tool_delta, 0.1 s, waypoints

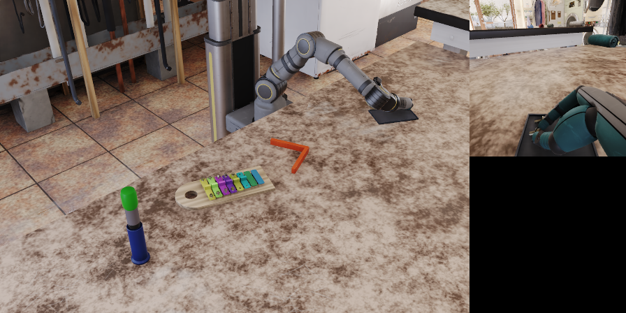R 564 945 1617, 10 68 73, 99 -3 -10, 0, tips 13 29 105, 13 48 106, 5 37 60. Base. Camera 967, -2 58 82, 100 3 0

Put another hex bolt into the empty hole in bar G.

R503500498501476501499t500503500i501497500m500500500 B500500500
